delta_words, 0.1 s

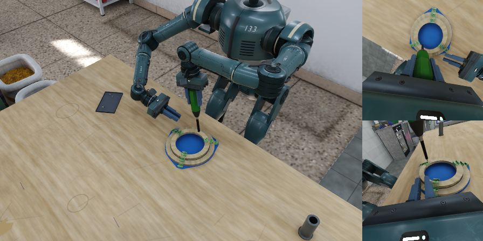R -47 921 920, 83 32 -47, -49 0 -87, 11. L 28 782 864, 11 98 -16, -86 17 48, 33. Base. Camera 1759, -2 72 70, 100 3 0

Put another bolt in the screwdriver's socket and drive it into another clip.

R right 44 down 4 near 19 tipaway 3 tipleft 5 close 3 L right 14 down 8 near 9 tipnear 1 tipright 1 close 33 B500500500
